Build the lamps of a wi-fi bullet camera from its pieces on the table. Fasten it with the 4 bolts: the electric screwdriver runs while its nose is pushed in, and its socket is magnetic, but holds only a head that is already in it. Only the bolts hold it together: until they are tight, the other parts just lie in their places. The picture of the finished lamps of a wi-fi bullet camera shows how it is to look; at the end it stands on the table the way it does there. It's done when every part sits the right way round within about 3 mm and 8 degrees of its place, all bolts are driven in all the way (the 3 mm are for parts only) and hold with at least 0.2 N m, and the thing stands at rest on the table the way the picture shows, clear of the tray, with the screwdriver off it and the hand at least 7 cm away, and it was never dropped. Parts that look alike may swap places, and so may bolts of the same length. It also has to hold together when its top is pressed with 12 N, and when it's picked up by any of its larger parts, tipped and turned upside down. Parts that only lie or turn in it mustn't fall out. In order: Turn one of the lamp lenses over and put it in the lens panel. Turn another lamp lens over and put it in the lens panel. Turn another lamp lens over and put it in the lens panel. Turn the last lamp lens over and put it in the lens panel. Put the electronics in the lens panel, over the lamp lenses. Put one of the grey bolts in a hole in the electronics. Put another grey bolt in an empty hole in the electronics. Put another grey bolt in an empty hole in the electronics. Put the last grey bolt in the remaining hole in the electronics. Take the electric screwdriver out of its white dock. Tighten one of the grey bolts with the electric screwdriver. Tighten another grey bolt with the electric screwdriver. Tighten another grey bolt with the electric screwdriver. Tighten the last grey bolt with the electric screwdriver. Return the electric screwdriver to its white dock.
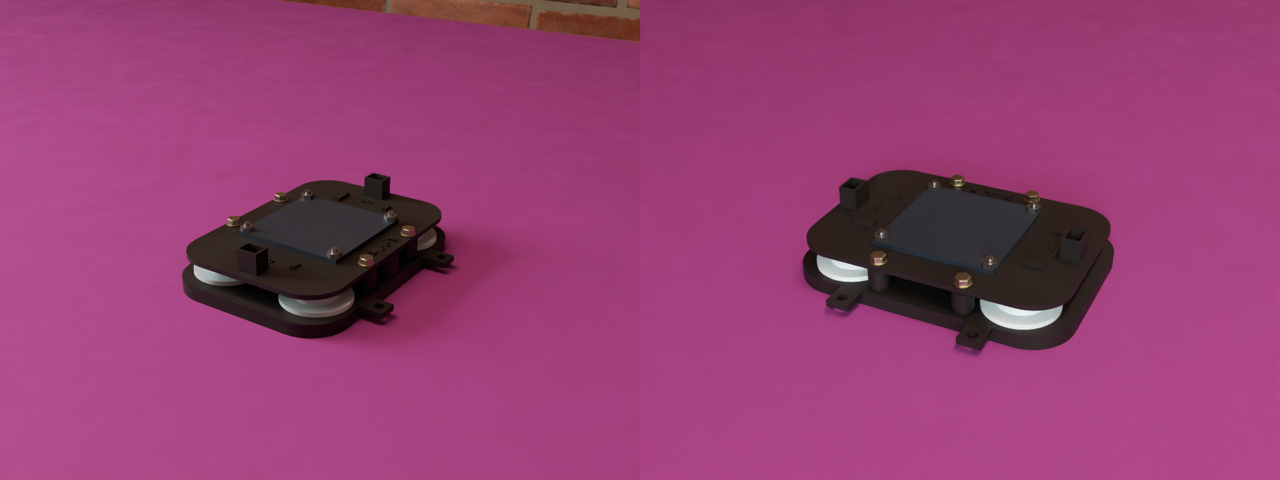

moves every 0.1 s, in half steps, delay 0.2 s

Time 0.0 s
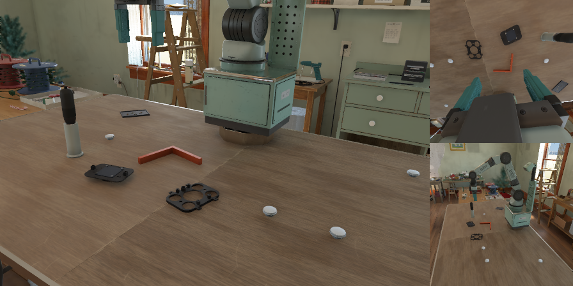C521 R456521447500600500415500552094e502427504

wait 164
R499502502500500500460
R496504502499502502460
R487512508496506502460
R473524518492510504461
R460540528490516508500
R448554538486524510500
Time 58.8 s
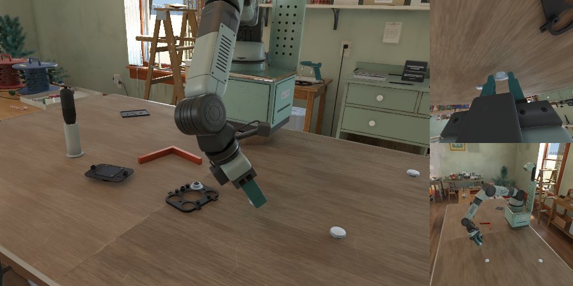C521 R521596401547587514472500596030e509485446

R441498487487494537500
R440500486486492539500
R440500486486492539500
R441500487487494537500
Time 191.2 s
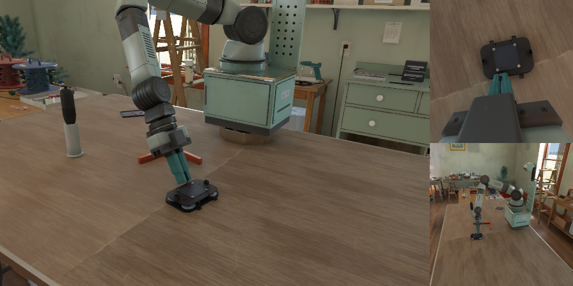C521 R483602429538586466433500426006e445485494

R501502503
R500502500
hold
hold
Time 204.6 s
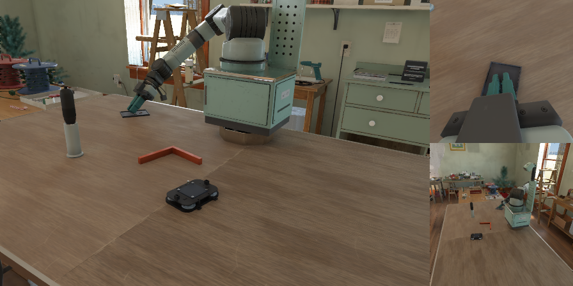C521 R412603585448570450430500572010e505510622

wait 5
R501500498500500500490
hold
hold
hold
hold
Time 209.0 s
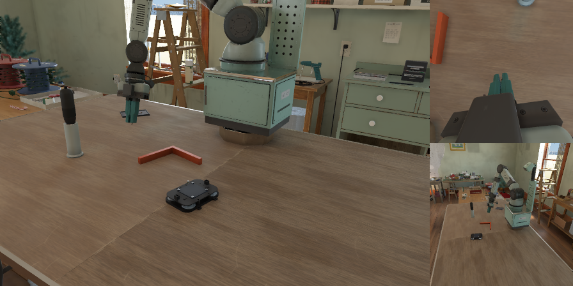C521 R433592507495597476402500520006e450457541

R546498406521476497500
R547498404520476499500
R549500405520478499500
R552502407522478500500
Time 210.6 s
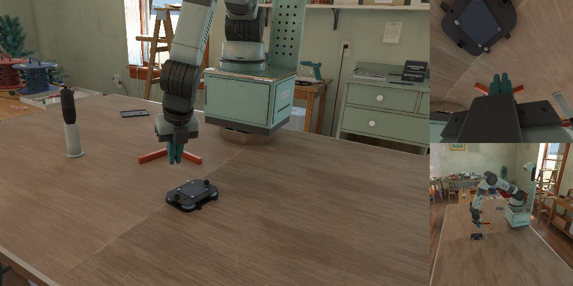C521 R480592433485594531410500457006e509467453

R569514428516480508500
R562528440513482509500
R547538454510486507500
R530536472507490504500
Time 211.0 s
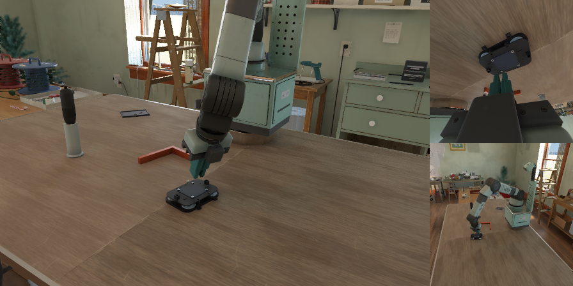C521 R495594419474588540417500444006e522480446

R514526486
hold
R501504498
hold
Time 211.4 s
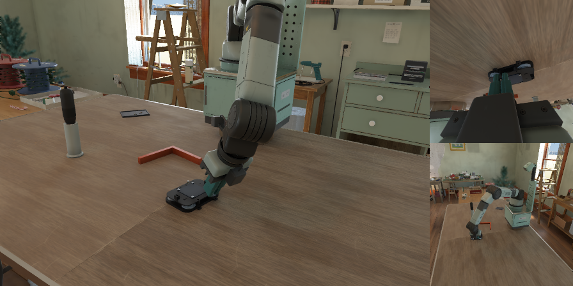C521 R499600415470586541419500441006e526488443

hold
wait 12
R500502500
R500504500
R500506500
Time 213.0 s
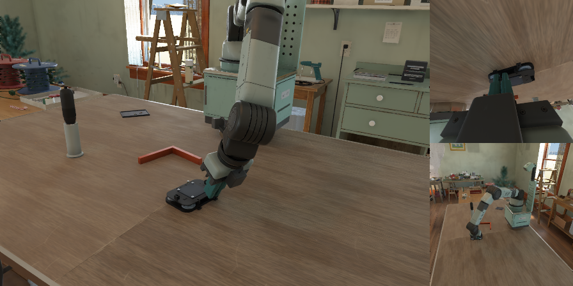C521 R499600414470586541419500441006e526488443

R500506500
hold
R500502500
hold
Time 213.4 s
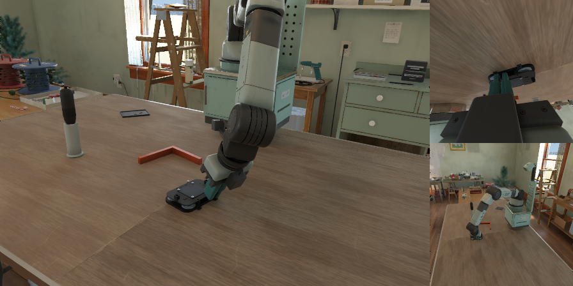C521 R499601414470586541419500441006e525489443

R500502500
hold
R500502500
R500502500
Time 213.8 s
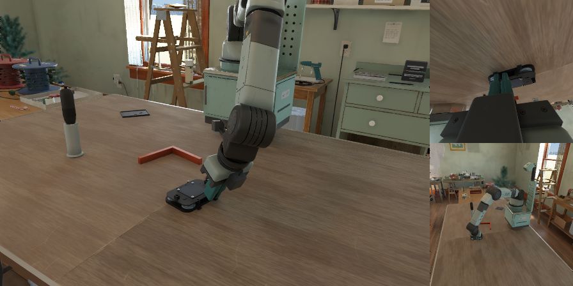C521 R499602414470586541419500441006e525489443

R500504500
hold
hold
hold
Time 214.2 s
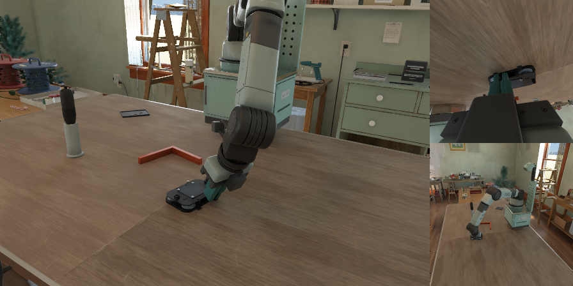C521 R499602414470586541419500441006e525490443

hold
hold
R500500500500500500514
R500500500500500500505
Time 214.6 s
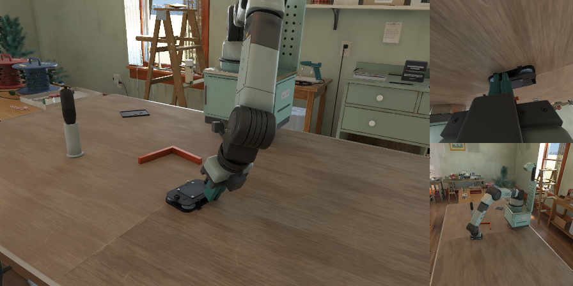C521 R499602414470586541419500441006e525489443

hold
hold
hold
hold
hold
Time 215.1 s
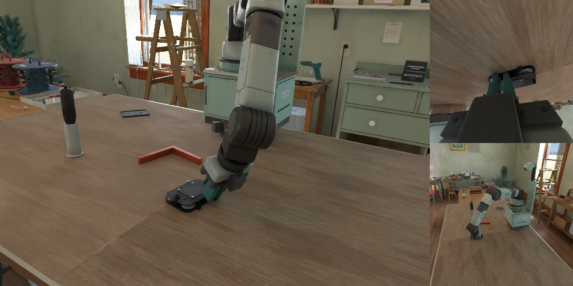C521 R499602414470586541419500441011e525489443

hold
hold
hold
hold
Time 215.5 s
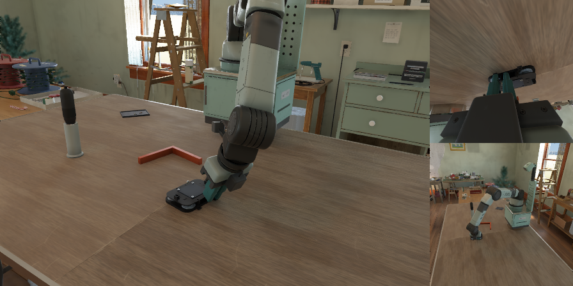C521 R499602414470586541419500441011e525489443

hold
hold
hold
hold
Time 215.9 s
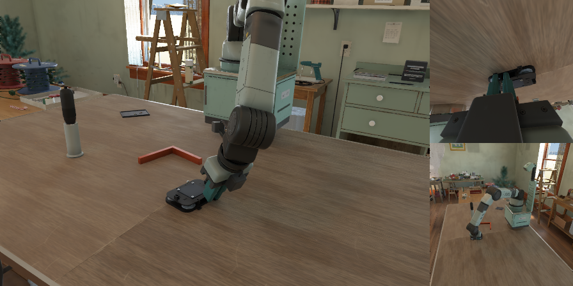C521 R499602414470586541419500441011e525489443

hold
hold
hold
hold
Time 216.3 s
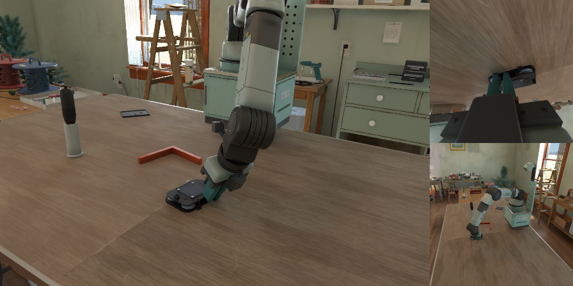C521 R499602414470586541419500441011e525489443

hold
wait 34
R500498500
R500494500
R499480502
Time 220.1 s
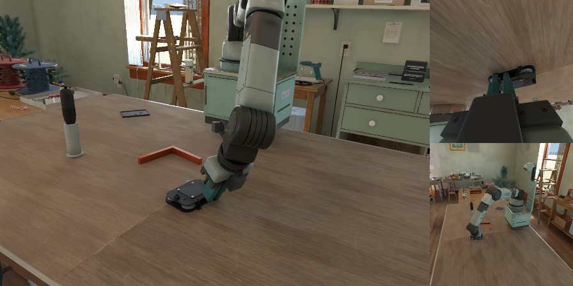C521 R499602414470586541419500441011e525489443

R495464504
R485448512502506501500
R472436524502512501511
R457430539502518501500e480438523
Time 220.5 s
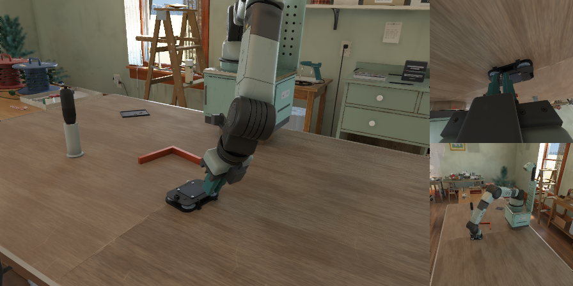C521 R497594416471586542418500443011e525484445

R445430550503524502500
R437444559503530502500
R431458564504532501500
R429476571506534502500
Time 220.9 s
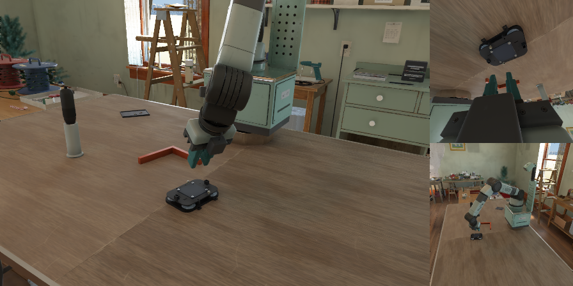C521 R487582425477585547410500456022e519471450

R436490571506532502500
R437498573504532501500
R436498575504534501500
R437498576504534501500
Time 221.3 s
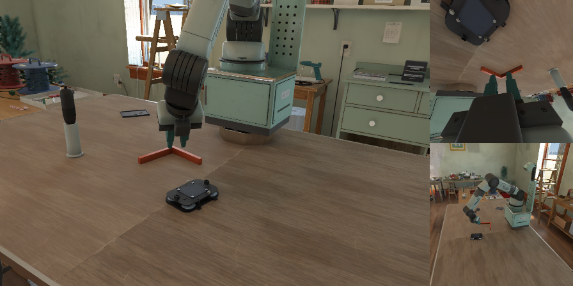C521 R473578440488583554402500478022e508467453

R441500574504532501500
R445502576504532501500
R446500577504532501500
R447498580504534501500
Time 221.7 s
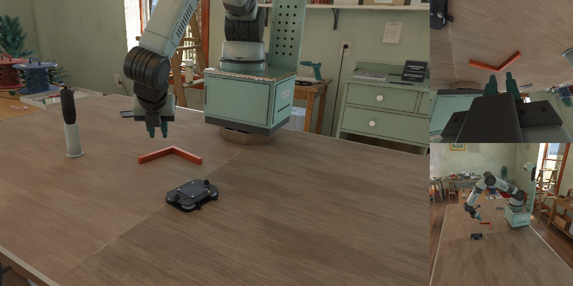C521 R460579458503581558400500505022e496466457

R450498579503534499500
R451500580503534499500e446504524
R452500579504532498500
R455498583506532499500
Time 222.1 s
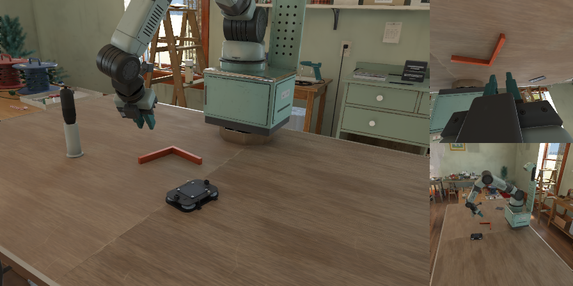C521 R450578475518580557404500529022e485466463

R454496587506534499500
R458498585503532499500
R458500585503532499500
R458502588504532498500
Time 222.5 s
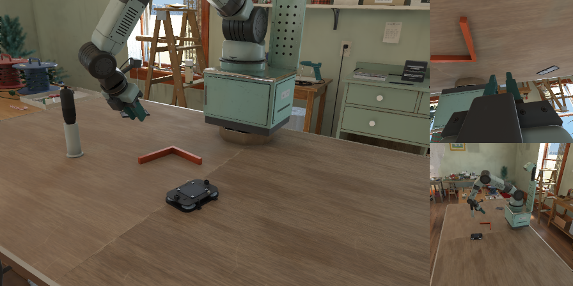C521 R440578493532578553414500551022e473467470

R462502585504532498500
R465502585502532497500
R466502588502534497500
R470502588502532497500
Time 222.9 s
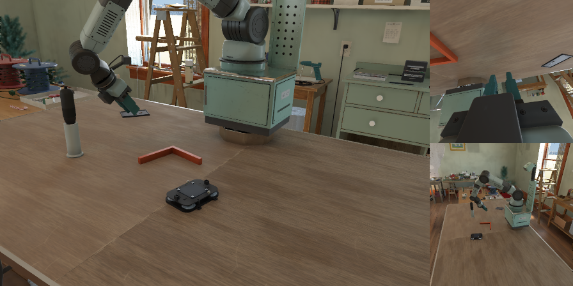C521 R433578509544577547427500568022e460471480

R473500590504532498500
R475500589504532498500
R476500590502534497500
R477498593502534497500
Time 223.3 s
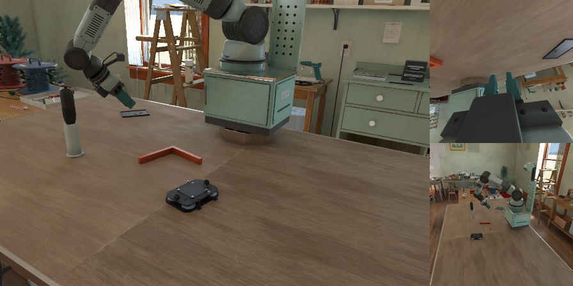C521 R428578527556575537445500583022e449475493

R478500594502532497500e458530570
R480502595502532497500
R485502595501532496500
R485506598499534497500
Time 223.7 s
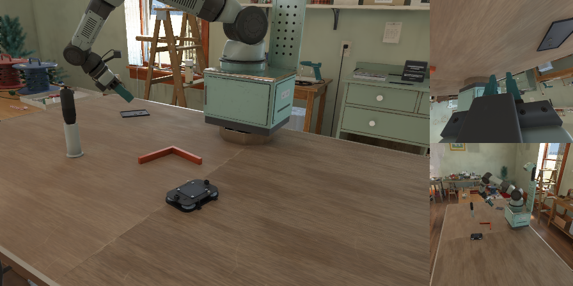C521 R423578549566572521469500595022e441481508

R485516598501534498500
R489536596502532497500
R491552597501530496500
R492566584499528497500
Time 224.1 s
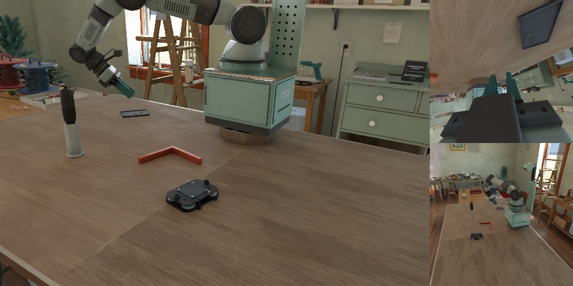C521 R420583569571570505492500600022e434491528

R496572564501522498500
R498568539501514498500
R499556519500506500500
R498536506
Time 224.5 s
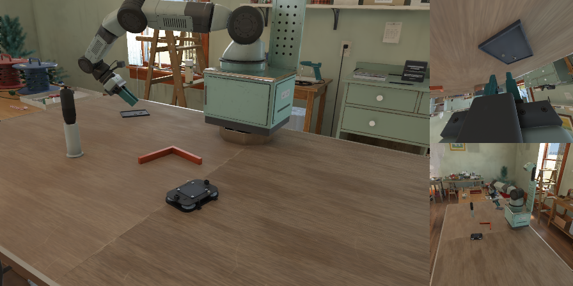C521 R420596581572569496506500600022e433509545

R499520502500502500500
hold
R500502500
hold
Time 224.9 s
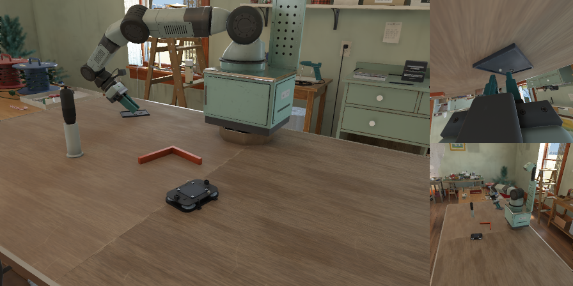C521 R419601582572569495508500600022e433514548

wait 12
R500500500500500500488
hold
hold
hold
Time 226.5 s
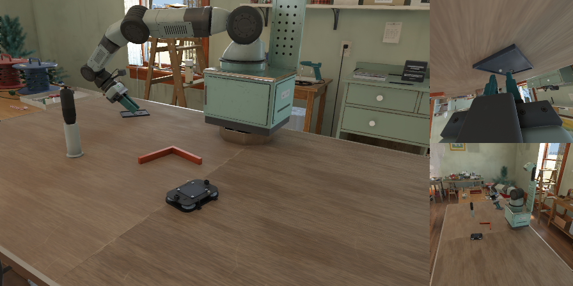C521 R419601582572569495507500600010e433514548

hold
R499504502499498502500
R499506502499496502500
R502508501
R500508500
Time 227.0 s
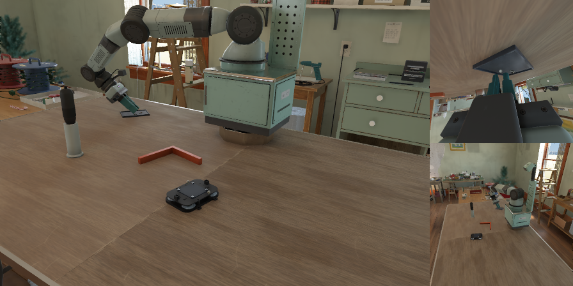C521 R419602582572570495506500600010e433514548

R500506500
R500504500
R500504500
R500504500
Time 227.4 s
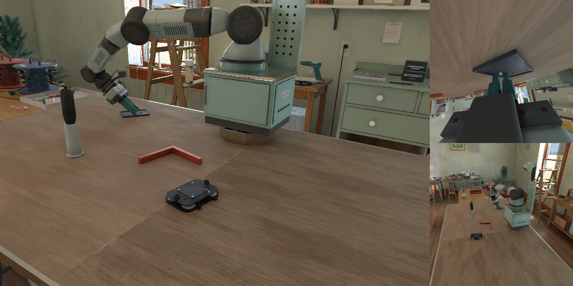C521 R419603582572570496506500600010e433515548

R500504500
R500504500
R500500500
hold
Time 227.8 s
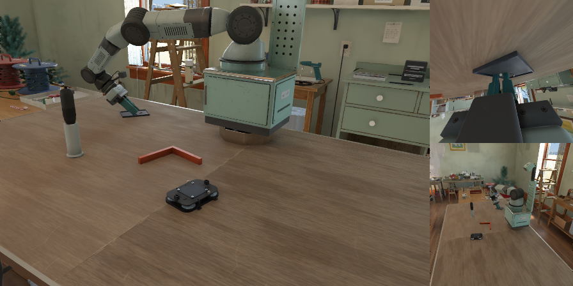C521 R419603582572569496506500600010e433516548

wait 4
R500500500500500500490
hold
hold
hold
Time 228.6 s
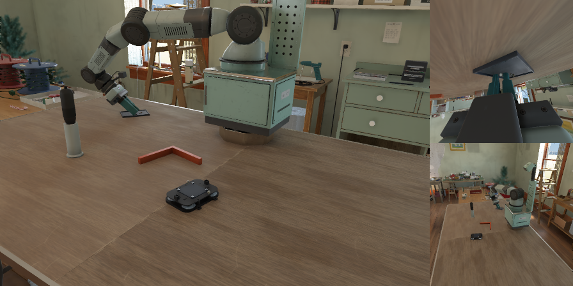C521 R419603582572570496506500600007e433516548

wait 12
R500494500
R501484498
R502468487501494503500
R503456473501490506500
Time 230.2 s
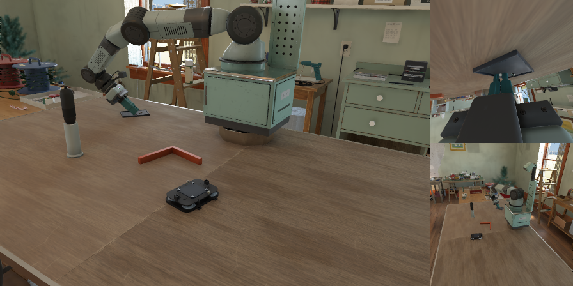C521 R419602582572570496506500600006e433514548

R502452453501482510500
R504460436500476514500
R505476420498470518500
R510492416498468518500
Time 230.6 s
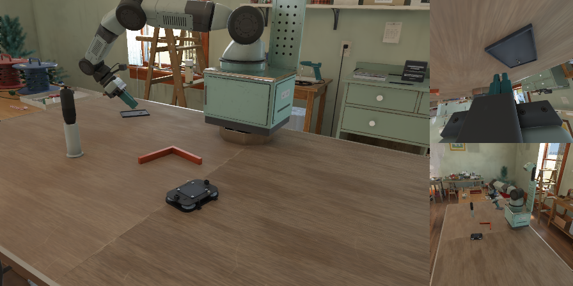C521 R420592571565576506491500600006e433498535

R513496412497466519500
R513496412495466518500
R512496414493468517500
R514500413493468517500
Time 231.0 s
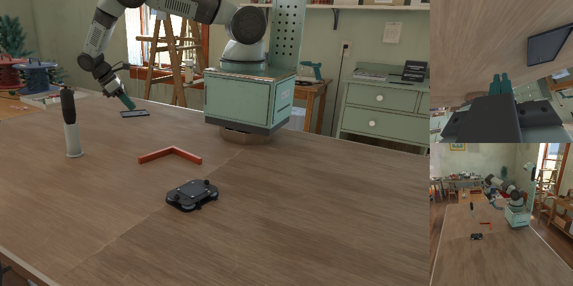C521 R423592553552584518468500595006e438483517

R515502412491468518500
R516502415491468518500
R519500414489466517500
R521500418490466515500
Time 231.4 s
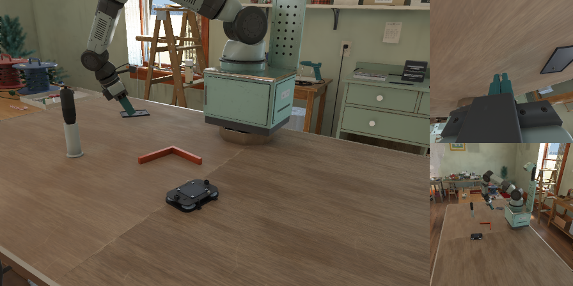C521 R426592535535591523446500584006e446472504

R523500419488468514500
R524502417486468514500
R523500419486468514500
R524500417484466513500
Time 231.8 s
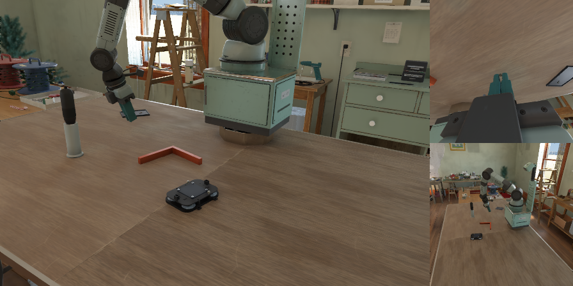C521 R430592518520596521428500569006e453464497

R527500417483466511500
R529500421483468511500
R530498419483468511500
R533498418483468508500
